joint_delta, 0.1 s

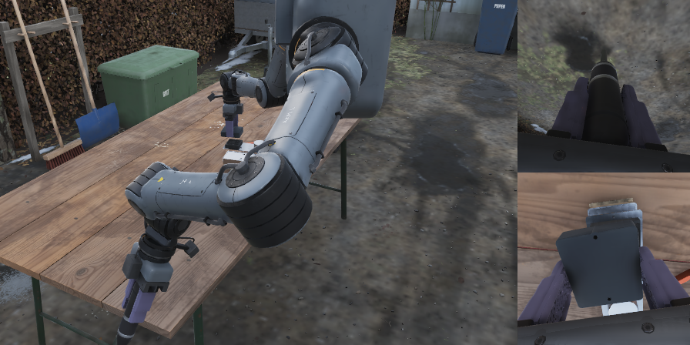R joints 11 27 65 55 -11 -84 135, 253 -747 176, -1 1 -100, -21 -98 -1, 68. L joints 55 70 -86 119 -60 -48 159, 405 370 293, 37 21 -90, -50 86 0, 33. Torso joints 654. Base. Camera 178 1063 975, -2 -88 -48, -100 2 0

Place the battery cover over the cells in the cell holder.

R502519503466515520503490 L501501501501498499501467 B500500500
